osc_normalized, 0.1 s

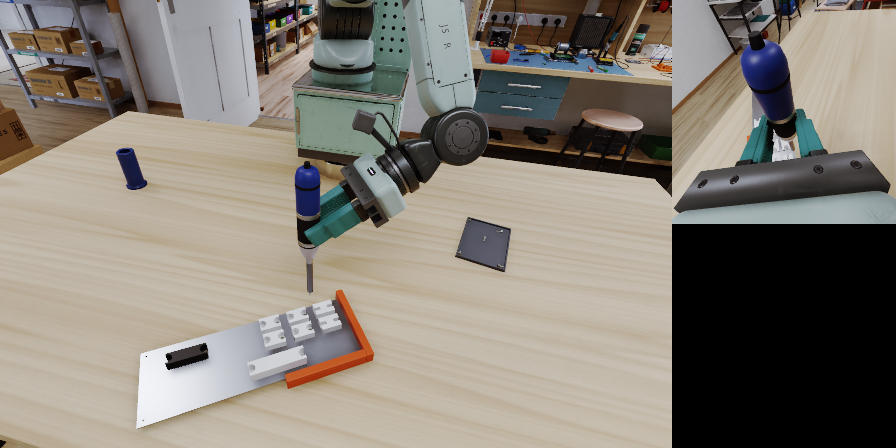R 523 49 941, 43 -75 -51, -87 -50 0, 32. Camera 897 160 1247, -77 -16 -61, -23 97 3

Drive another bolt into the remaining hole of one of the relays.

[0.056, -0.034, -0.033, -0.006, 0.003, -0.008, 0.99]
